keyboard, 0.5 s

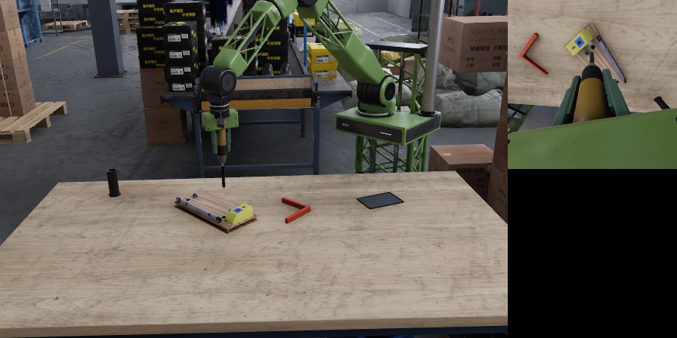R -127 573 1626, -1 100 3, -93 0 -36, 34. Base. Camera 845, -1 37 93, 100 3 0

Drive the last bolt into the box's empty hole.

> x10 B 18 -17 0.8
